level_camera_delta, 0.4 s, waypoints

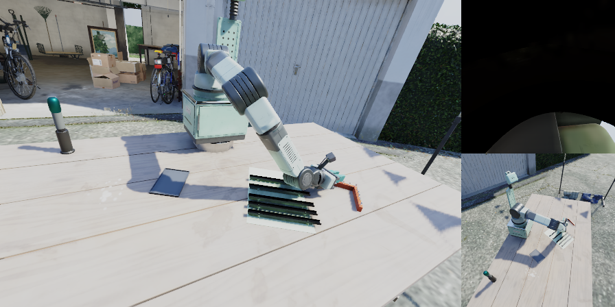R 459 405 662, 89 19 42, -43 0 90, 16. Camera 451, 5 47 88, 99 -11 0

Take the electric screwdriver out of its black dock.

R500500500500500500495
